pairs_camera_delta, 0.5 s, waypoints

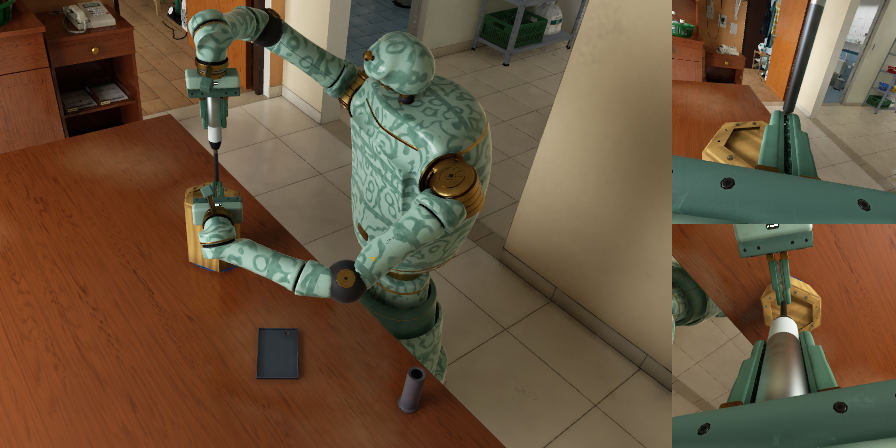R -276 -231 1366, -9 78 62, -96 9 -25, 31. L -289 -90 1466, -17 -62 77, 98 -4 18, 3. Base. Camera 1133, 9 -78 -62

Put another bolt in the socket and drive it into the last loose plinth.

R: position x=+0 y=+1 z=+1 rotation rx=+0.0 ry=+0.2 rz=-0.1 grip=-31 | L: position x=+0 y=-6 z=-5 rotation rx=+0.4 ry=+0.0 rz=+0.2 grip=+2
